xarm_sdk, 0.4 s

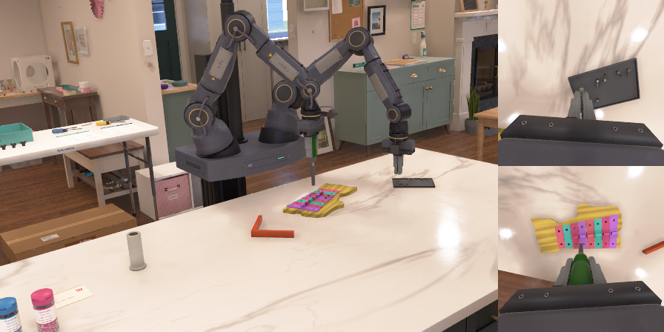R 360 62 938, -1 0 -100, 35 -94 0, 29. L 437 416 808, -2 1 -100, 92 39 -1, 3. Base. Camera 1759 -1111 1434, -80 52 -28, 56 83 -7
right.set_servo_cartesian([360.3, 62.0, 937.7, 180.0, 0.4, 20.7])
right.set_gripper_position(225)
left.set_servo_cartesian([437.0, 416.0, 807.7, -179.5, -1.1, 113.0])
left.set_gripper_position(20)
base.move(0.0, 0.0, 0.0)

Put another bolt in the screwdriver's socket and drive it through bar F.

right.set_servo_cartesian([372.0, 84.7, 966.9, 180.5, 0.1, 20.7])
right.set_gripper_position(0)
left.set_servo_cartesian([429.9, 371.1, 814.8, -178.8, -8.6, 152.3])
left.set_gripper_position(0)
base.move(0.0, -0.1, 0.0)
